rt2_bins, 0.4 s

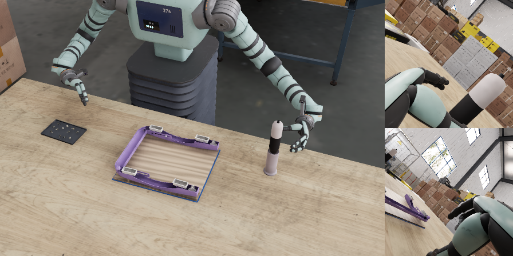R 390 -188 112, 38 60 -71, 48 53 70, 43, tips 12 1 105, 13 77 106, 6 37 62. L 353 570 144, 71 -70 0, -70 -71 0, 81, tips 13 10 103, 18 -89 104, 4 -90 105. Base. Camera 1512 696 1132, -71 -28 -64, -37 93 1

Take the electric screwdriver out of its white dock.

0 128 128 128 128 128 128 119 128 128 128 128 128 128 128 128 128 156 99 129 128 128 128 0 128 128 128 128 128 128 128 128 128 128 128 128
